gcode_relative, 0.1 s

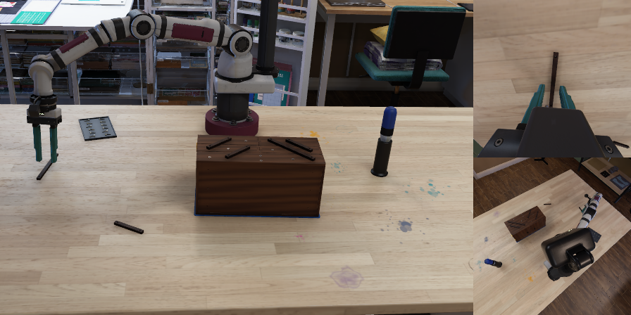R 243 -526 30, 17 -3 -99, 17 99 0, 30. Camera 1669 -161 808, -87 9 -48, 8 100 4

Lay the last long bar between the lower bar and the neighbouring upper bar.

G91 G1 X0.1 Y0.0 Z-1.0 A-0.1 B0.5 C0.0 S21.9
